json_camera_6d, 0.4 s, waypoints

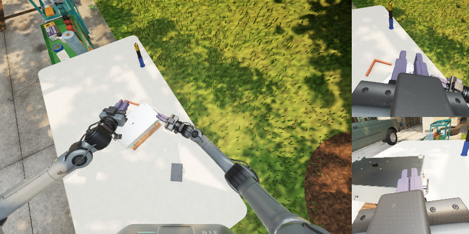R -108 -8 843, -86 -46 24, 51 -81 27, 6. L -247 -64 637, 17 -68 72, 98 17 -6, 18. Base. Head 0 69. Camera 1758, 0 -36 -93
{"right": {"position": [-0.108, -0.008, 0.843], "rotation": [-0.067, -0.356, -0.932, 0.510, -0.815, 0.275], "gripper": 0.006}, "left": {"position": [-0.247, -0.064, 0.637], "rotation": [0.080, -0.714, -0.695, 0.983, 0.172, -0.064], "gripper": 0.018}, "base": [0.000, 0.000, 0.000], "head": [0.001, 1.200]}

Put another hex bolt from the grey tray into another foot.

{"right": {"position": [-0.108, -0.008, 0.843], "rotation": [-0.073, -0.370, -0.926, 0.513, -0.810, 0.284], "gripper": 0.000}, "left": {"position": [-0.247, -0.064, 0.638], "rotation": [0.079, -0.715, -0.695, 0.983, 0.172, -0.065], "gripper": 0.018}, "base": [0.000, 0.000, 0.000], "head": [0.000, 1.200]}
